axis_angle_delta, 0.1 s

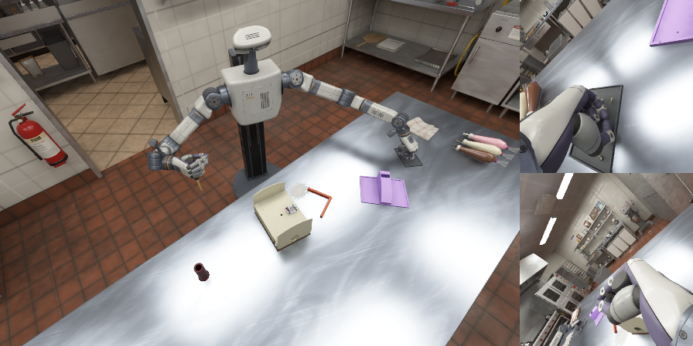R 501 -337 380, -5 100 2, 100 5 4, 0, tips 15 31 122, 21 39 121, 4 34 118, -10 38 75, -22 37 73. L 530 717 -1, 0 0 -100, -94 -33 0, 0, tips 17 -38 106, 19 -54 108, 6 -43 74, -10 -40 66, -21 -39 59. Base. Camera 1245 -323 1075, -64 17 -75, 32 94 -7

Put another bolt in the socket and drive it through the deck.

right position: 0.0 0.1 0.1; rotation: -1.00 -0.04 -0.02 0.4; thumb: 0.2 1.6 -0.5; index: -0.5 -1.3 -0.9; middle: 0.0 -0.1 0.0; ring: 0.0 0.2 -0.9; little: 0.0 0.2 -1.4
left position: -0.1 0.0 -0.2; rotation: -0.36 0.92 -0.19 0.2; thumb: 0.0 -0.2 0.0; index: 0.0 0.3 0.0; middle: 0.0 0.0 0.0; ring: 0.0 0.0 0.0; little: 0.0 0.0 -0.1
